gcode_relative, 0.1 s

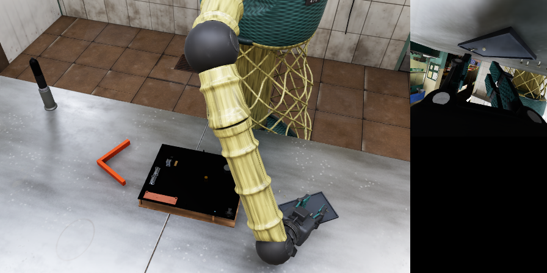R 701 -338 816, -33 86 -40, -93 -36 0, 42. Base. Camera 1094 -893 1762, -60 33 -73, 48 88 0

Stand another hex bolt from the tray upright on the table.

G91 G1 X0.1 Y-0.4 Z-0.6
